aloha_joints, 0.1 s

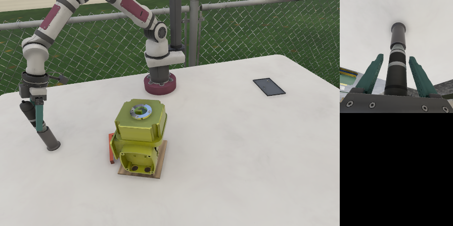R joints 58 42 85 -11 34 -5, 300 -480 128, 21 -35 -91, 87 50 1, 58. Camera 866 -125 561, -74 15 -65, 22 97 -4
[1.005, 0.732, 1.478, -0.189, 0.590, -0.084, 0.72]

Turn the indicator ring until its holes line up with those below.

[1.004, 0.724, 1.490, -0.188, 0.586, -0.082, 0.72]
